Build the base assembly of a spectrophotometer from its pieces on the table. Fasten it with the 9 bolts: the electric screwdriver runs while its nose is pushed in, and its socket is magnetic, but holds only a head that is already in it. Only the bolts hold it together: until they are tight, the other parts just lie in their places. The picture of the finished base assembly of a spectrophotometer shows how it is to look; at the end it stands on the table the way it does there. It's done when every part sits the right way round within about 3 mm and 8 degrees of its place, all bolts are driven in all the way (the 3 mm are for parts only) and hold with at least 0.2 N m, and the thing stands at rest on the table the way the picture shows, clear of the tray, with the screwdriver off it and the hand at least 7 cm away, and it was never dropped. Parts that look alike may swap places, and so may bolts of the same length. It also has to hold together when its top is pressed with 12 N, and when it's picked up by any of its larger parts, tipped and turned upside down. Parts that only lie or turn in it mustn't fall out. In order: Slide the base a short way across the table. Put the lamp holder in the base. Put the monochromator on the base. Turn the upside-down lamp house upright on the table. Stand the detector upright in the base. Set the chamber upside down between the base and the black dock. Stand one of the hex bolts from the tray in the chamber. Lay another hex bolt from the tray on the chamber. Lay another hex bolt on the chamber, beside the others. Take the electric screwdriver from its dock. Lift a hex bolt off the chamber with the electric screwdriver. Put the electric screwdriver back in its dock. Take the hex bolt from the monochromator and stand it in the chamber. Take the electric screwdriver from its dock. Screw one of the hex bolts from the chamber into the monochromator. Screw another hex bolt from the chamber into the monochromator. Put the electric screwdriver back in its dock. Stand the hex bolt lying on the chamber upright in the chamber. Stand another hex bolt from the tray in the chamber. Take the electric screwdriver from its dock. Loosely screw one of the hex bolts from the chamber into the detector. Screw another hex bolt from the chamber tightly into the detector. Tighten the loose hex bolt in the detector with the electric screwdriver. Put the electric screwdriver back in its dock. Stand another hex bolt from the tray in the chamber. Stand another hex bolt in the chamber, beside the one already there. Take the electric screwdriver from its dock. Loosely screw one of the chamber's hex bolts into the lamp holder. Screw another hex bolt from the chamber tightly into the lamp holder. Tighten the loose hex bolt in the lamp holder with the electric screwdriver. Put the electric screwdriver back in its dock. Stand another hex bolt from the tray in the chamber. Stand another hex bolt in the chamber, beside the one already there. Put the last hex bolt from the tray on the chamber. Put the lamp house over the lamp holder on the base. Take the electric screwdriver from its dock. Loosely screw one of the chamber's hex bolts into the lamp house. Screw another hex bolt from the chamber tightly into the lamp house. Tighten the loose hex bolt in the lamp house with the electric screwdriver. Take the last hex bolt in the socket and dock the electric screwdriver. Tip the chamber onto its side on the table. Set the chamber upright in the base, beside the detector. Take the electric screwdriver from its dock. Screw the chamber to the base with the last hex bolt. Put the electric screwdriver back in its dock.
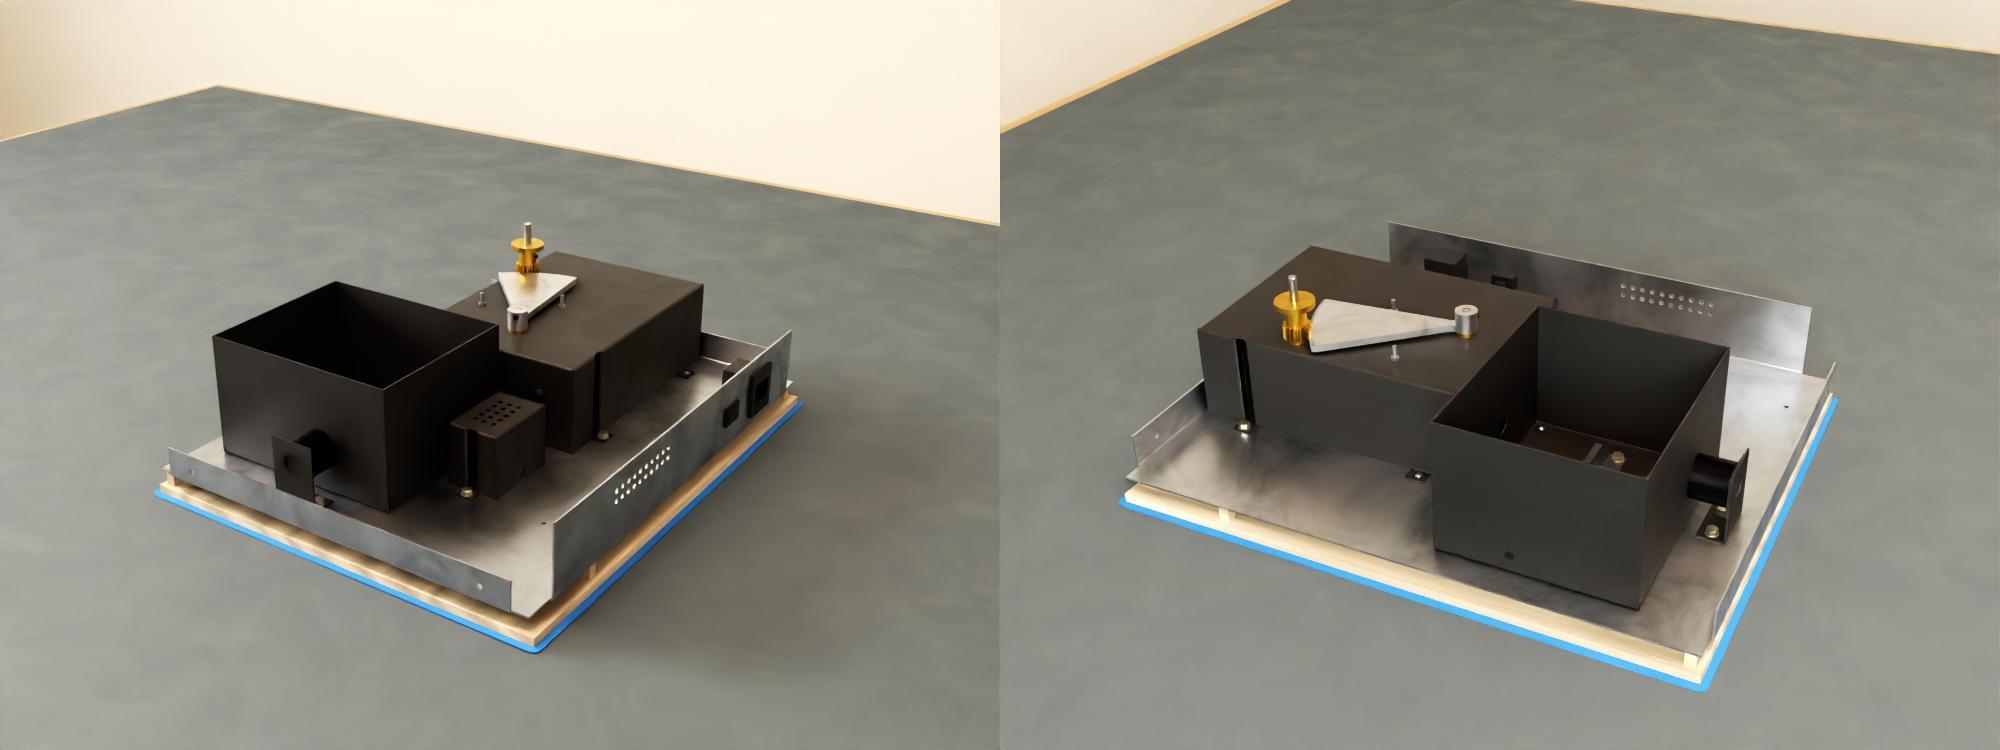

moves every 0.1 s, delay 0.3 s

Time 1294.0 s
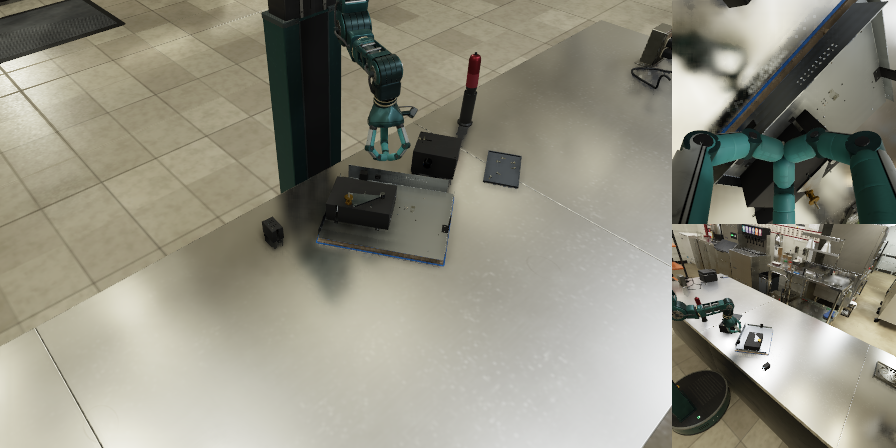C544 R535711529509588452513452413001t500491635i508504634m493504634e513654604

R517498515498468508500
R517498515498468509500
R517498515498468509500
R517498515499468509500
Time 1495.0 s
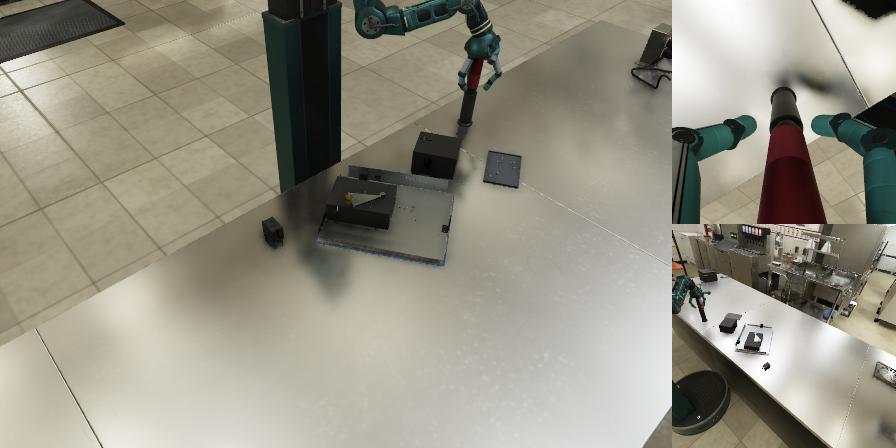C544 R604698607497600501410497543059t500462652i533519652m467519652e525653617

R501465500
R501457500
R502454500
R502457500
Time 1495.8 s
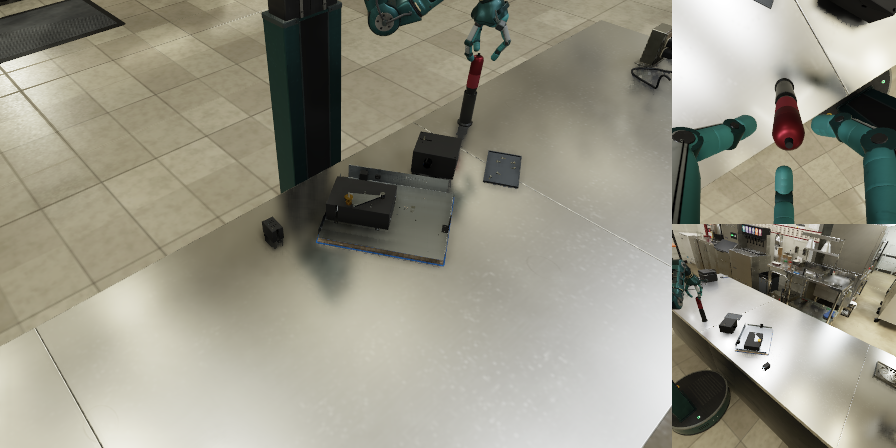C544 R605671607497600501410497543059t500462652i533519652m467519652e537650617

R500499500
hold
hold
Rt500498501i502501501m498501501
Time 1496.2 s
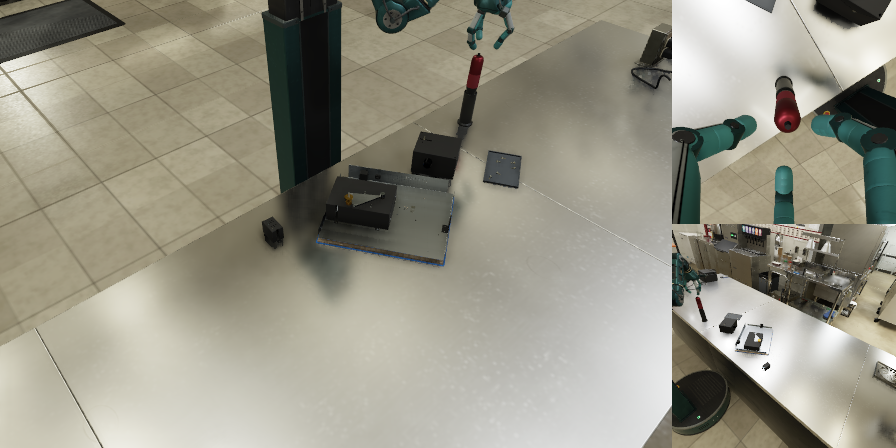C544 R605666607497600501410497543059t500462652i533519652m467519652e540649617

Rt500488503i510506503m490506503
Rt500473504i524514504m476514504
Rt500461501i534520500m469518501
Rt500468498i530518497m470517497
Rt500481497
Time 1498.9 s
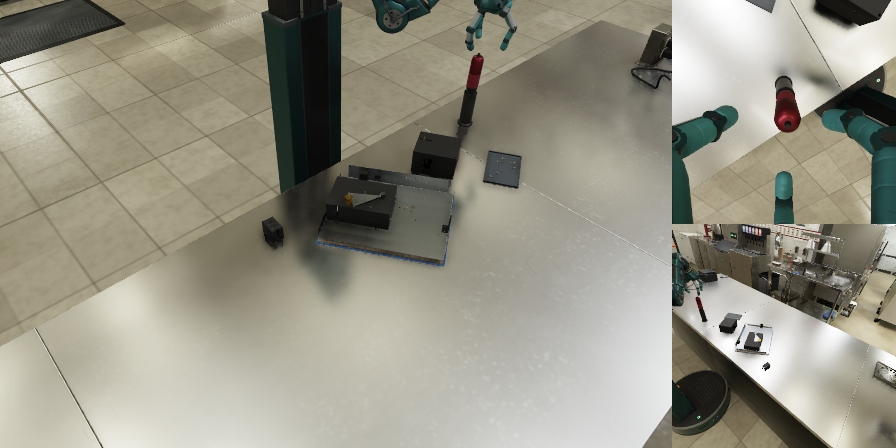C544 R605666607497600501410497543077t500446653i539522651m464521649e540649617

Rt500512490i490494494m510494497
Rt500511487i491495498m509495499
Rt500512489i490494499m510494499
Rt500510493i495497499m505497499
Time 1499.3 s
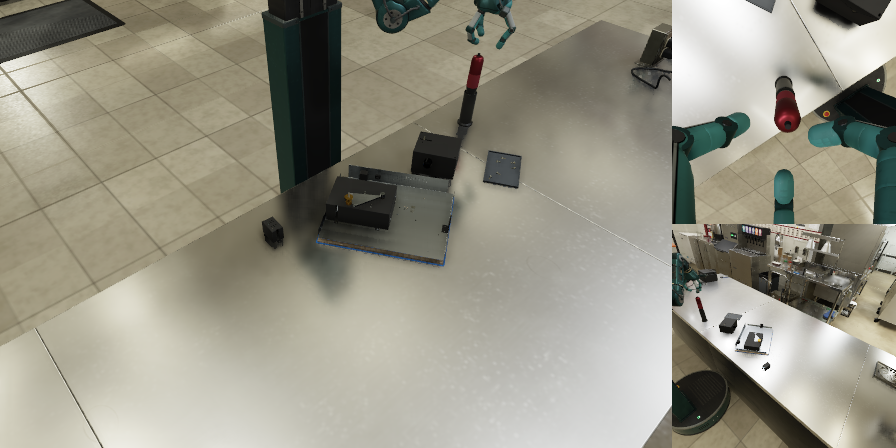C544 R605666607497600501410497543048t500460647i526515637m476514637e540649617

Rt500507498i495497500m504497500
Rt500505499i496498500
Rt500505500
Rt500507500
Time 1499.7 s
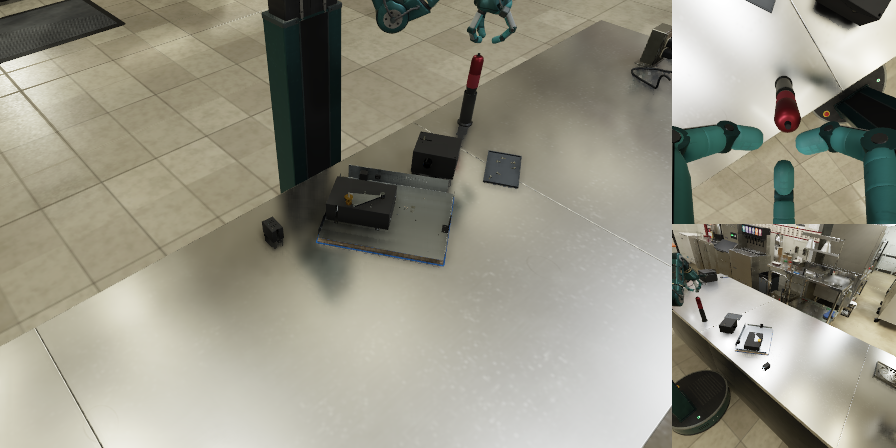C544 R605666607497600501410497543027t500473636i517510636m484509636e540649617

hold
Rt500505500
Rt500501499i498499499m502499499
Rt500503497i494497496m506496496
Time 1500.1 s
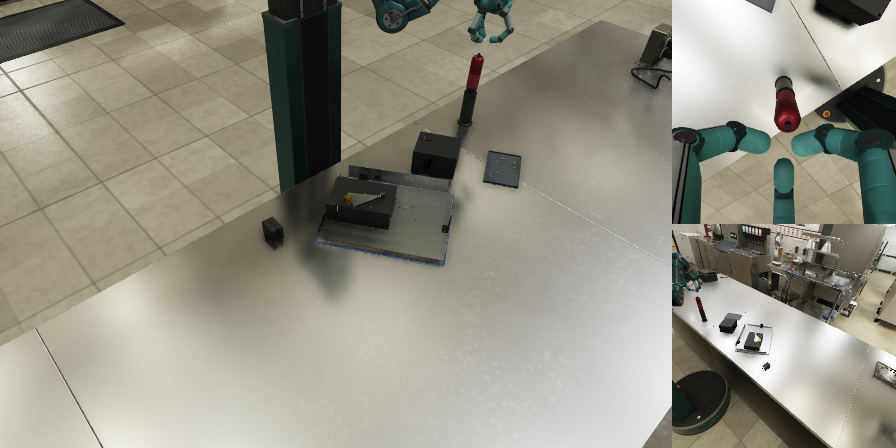C544 R605666607497600501410497543019t500480637i514508636m486508637e540649617

Rt500506496i491495494m510494494
Rm508496495
Rt500500502i505503503m495503503
hold
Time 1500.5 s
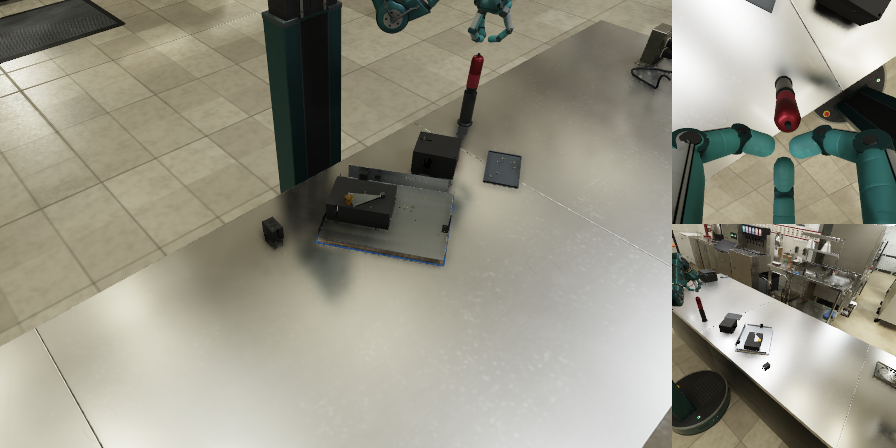C544 R605666607497600501410497543008t500484634i510505633m491505633e540649617

hold
hold
hold
hold
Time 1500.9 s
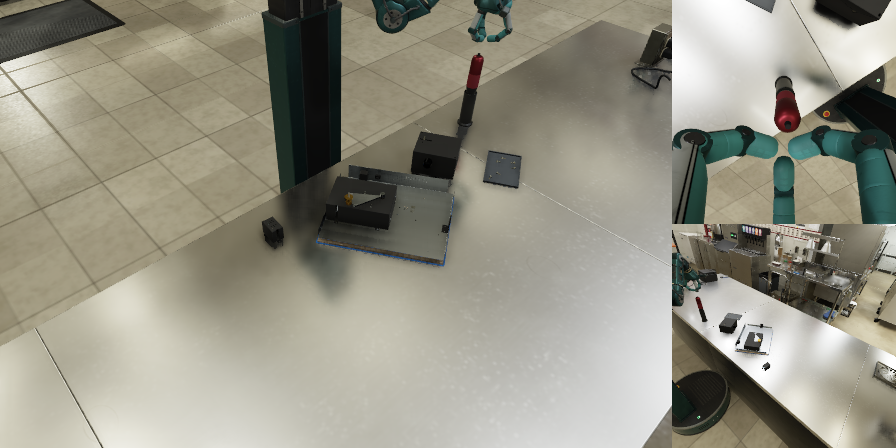C544 R605666607497600501410497543014t500484636i513508636m487508636e540649617

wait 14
R500501500
hold
Re495494500
Re492489500
Re490486500
Re489486500
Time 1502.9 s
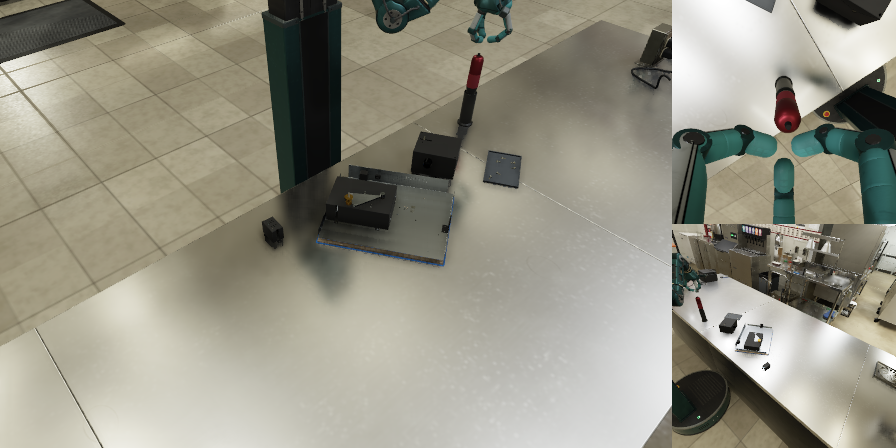C544 R605666607497600501410497543016t500484636i514508636m486508636e539648617

Re489485500
Re491486500
R500500500e492487500
Re494489500
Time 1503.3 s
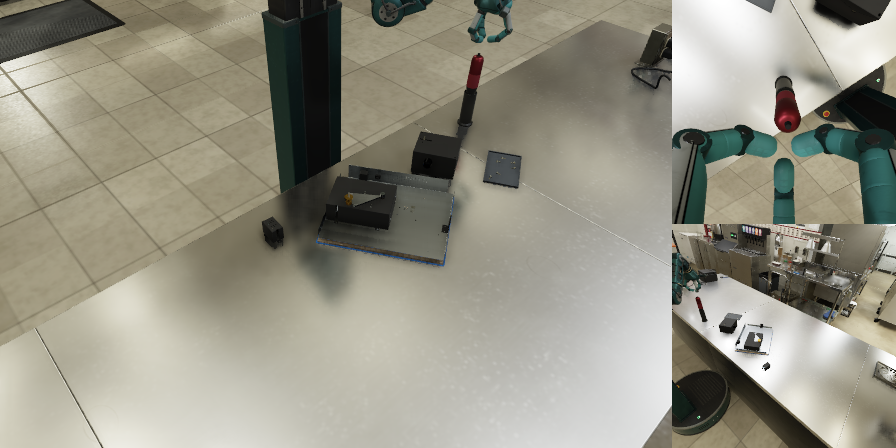C544 R605666607496600501410496543016t500484636i514508636m486508636e535642617

R500499500
hold
hold
hold
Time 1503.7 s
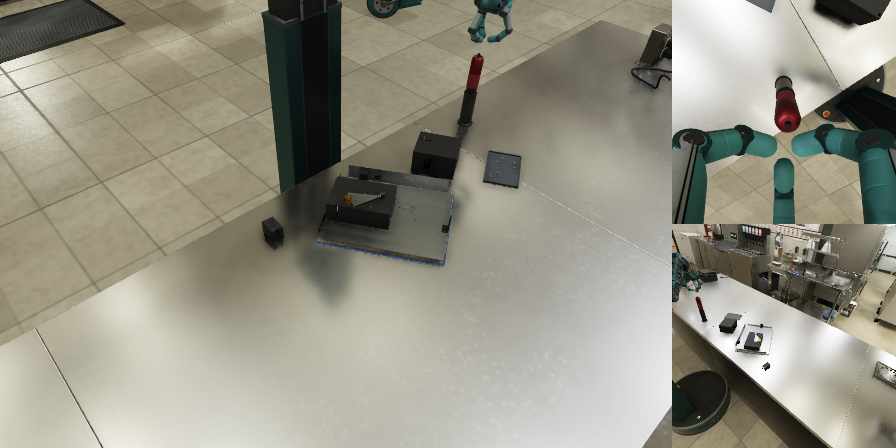C544 R605666607496600501410496543016t500484636i514508636m486508636e533638617

hold
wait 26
R499501499501503500500
R497502496504509499500
R495504493508516498500
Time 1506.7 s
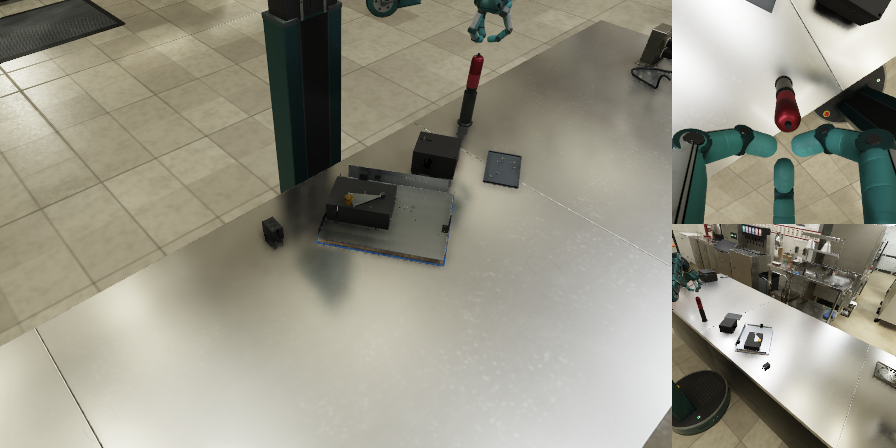C544 R605666607497600501410497543016t500484636i514508636m486508636e533638617

R493505490511522497500
R492506489513527496500
R492506488514530496500
R492506488514530496500
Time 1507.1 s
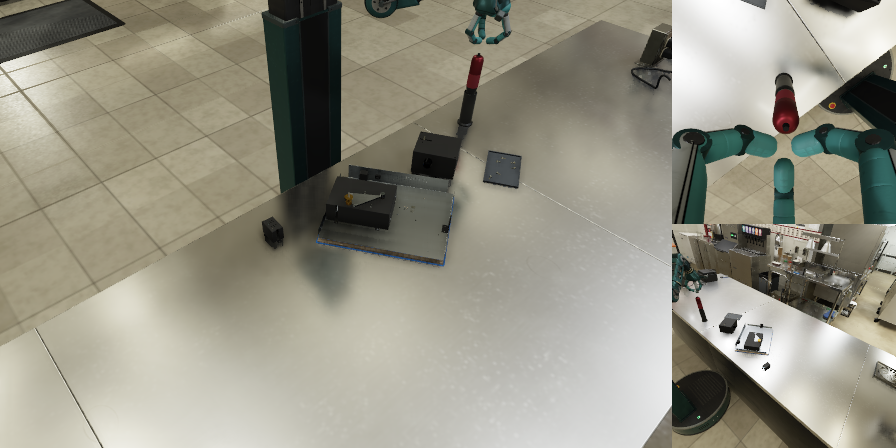C544 R604667606500600509418494557016t500484636i514508636m486508636e530639616

R491507489514530496500
R490508489514530496500
R490508489514531496500
R491508489514531497500
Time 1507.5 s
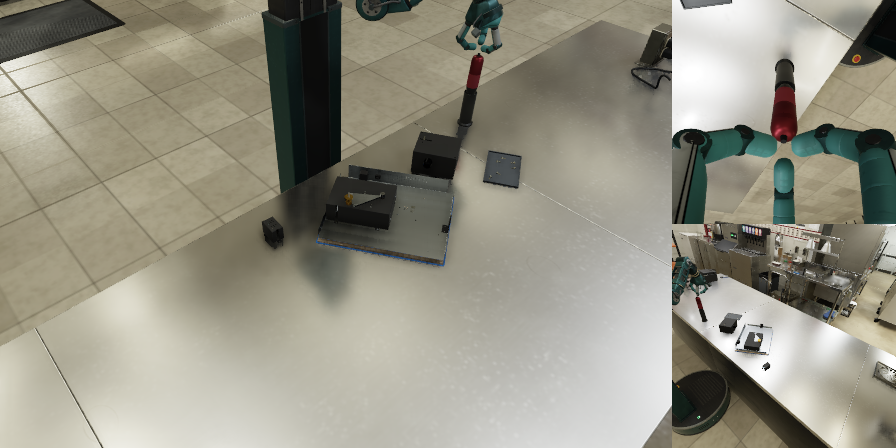C544 R600670601514595527449484585016t500484636i514508636m486508636e524640614

R491509489514530497500
R490510489513530497500
R490509489513531497500
R491509489514531497500
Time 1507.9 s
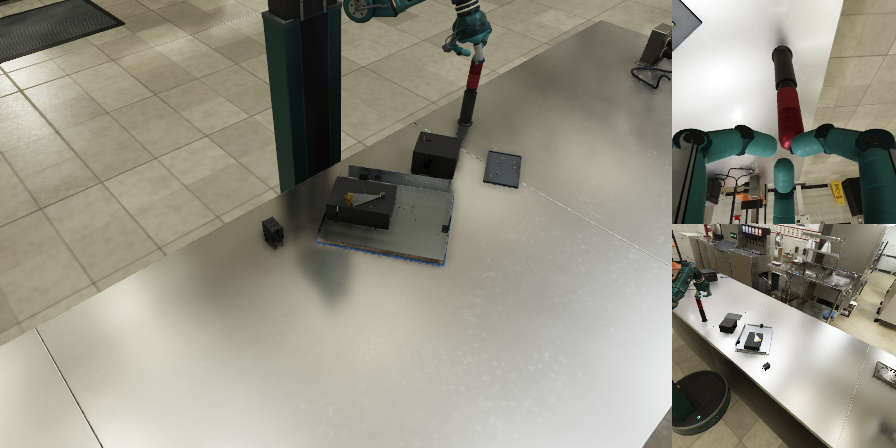C544 R597673597535587535490466594016t500484636i514508636m486508636e516641615

R491509490514531497500
R491510490514531497500
R491509490514531498500
R491509491514531498500
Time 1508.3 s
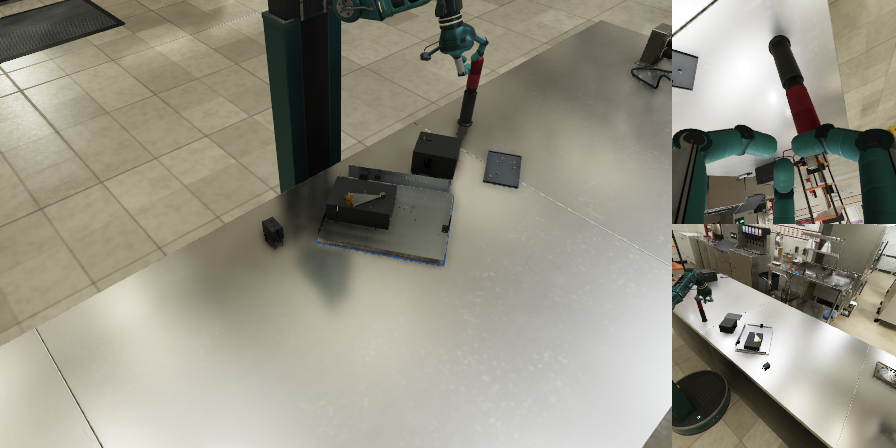C544 R593677592555577531528447580016t500484636i514508636m486508636e509641617

R491510492514531498500
R491510491514530498500
R491509491514530499500
R491509491514531499500
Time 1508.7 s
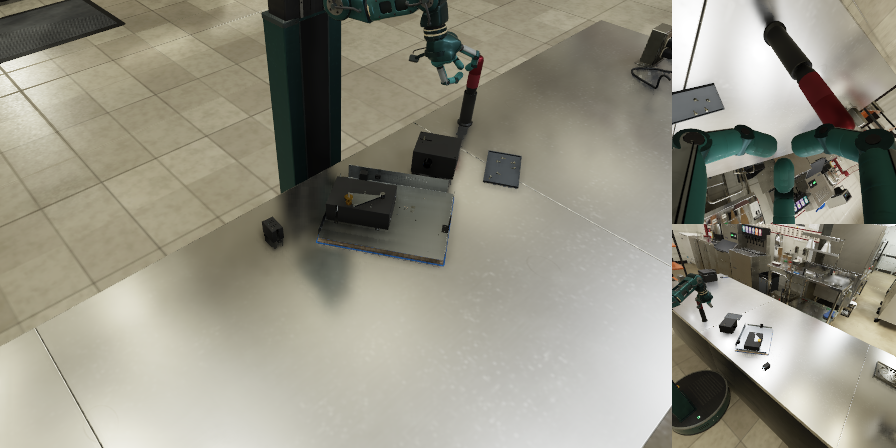C544 R590681588570569517556432547016t500484636i514508636m486508636e503641621

R492510491514531499500
R493510490514531499500
R492510491514531499500
R492509491514531499500
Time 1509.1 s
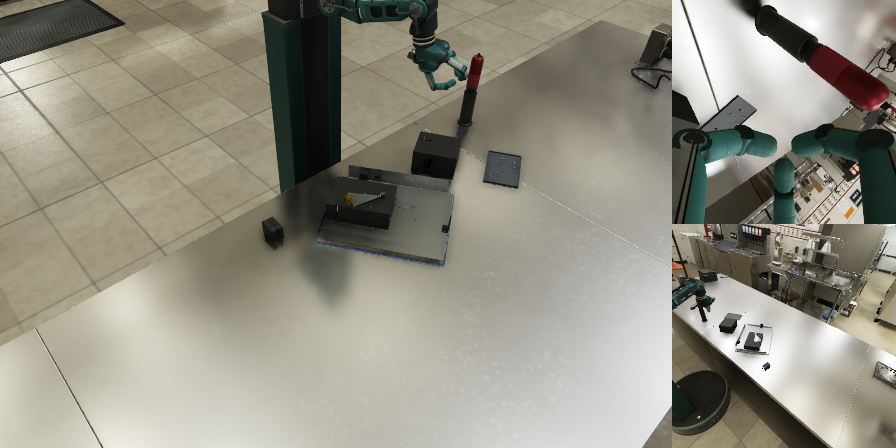C544 R586685584575566498566425503016t500484636i514508636m486508636e500641624

R492509491515530499500
R492509491515530499500
R492509490514531500500
R492508490514531500500
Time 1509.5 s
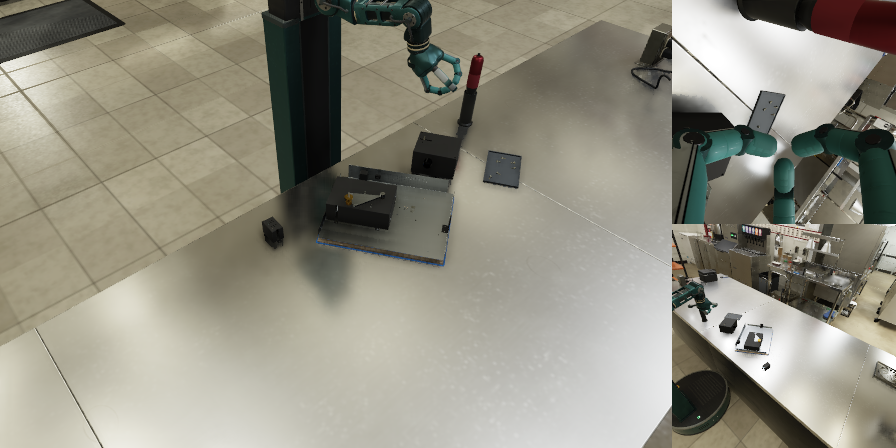C544 R582689579571567477555428458016t500484636i514508636m486508636e499641625

R492508490514531499500
R492508491514531499500
R492508491514530500500
R491509490515530500500
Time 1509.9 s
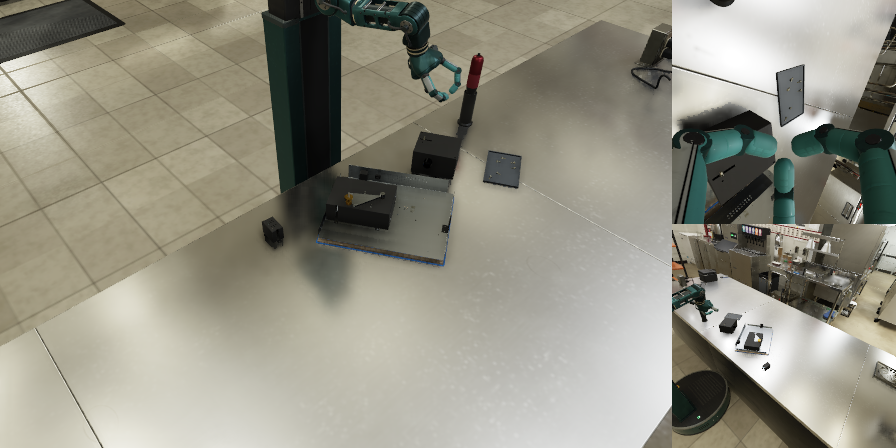C544 R578693575558573462526440424016t500484636i514508636m486508636e499641626

R492509490515531500500
R492509491515531500500
R492508490514531500500
R492509490514530501500
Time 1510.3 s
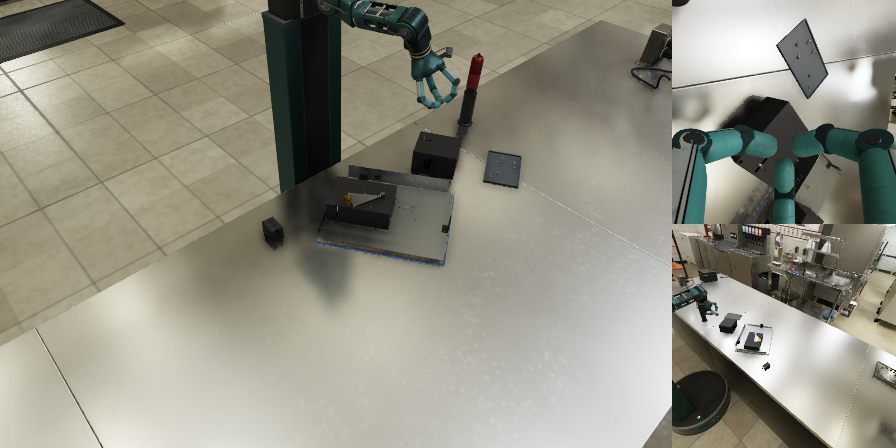C544 R574697571539581457487458410016t500484636i514508636m486508636e501641625

R492509490515530501500
R492509489515530500500
R492508489515530500500
R492508489515531501500
